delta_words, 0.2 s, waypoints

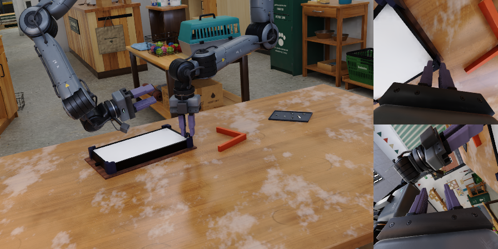R -157 392 1377, 90 -17 40, 0 92 39, 42. L -46 521 1343, -1 100 0, 97 1 -23, 19. Base. Camera 583, -3 35 94, 100 10 0

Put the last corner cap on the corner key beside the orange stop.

R right 0 tipaway 0 L down 1 close 3 B500500500
